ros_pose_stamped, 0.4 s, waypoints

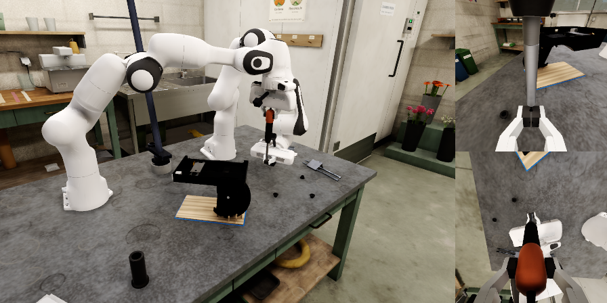R 440 284 341, 1 -1 -100, -99 -12 0, 34. L 437 293 126, 34 -93 -15, -94 -34 0, 2. Camera 1133 -550 649, -69 60 -41, 65 76 2
right_pose: {position: {x: 0.4400, y: 0.2841, z: 0.3413}, orientation: {x: 0.748, y: -0.663, z: 0.006, w: 0.002}}
right_gripper: {position: 0.0340}
left_pose: {position: {x: 0.4373, y: 0.2930, z: 0.1259}, orientation: {x: 0.621, y: -0.435, z: 0.534, w: 0.373}}
left_gripper: {position: 0.0018}

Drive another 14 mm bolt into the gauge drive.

right_pose: {position: {x: 0.4405, y: 0.2837, z: 0.3436}, orientation: {x: 0.751, y: -0.661, z: 0.006, w: 0.002}}
right_gripper: {position: 0.0000}
left_pose: {position: {x: 0.4372, y: 0.2932, z: 0.1268}, orientation: {x: 0.621, y: -0.435, z: 0.534, w: 0.374}}
left_gripper: {position: 0.0000}
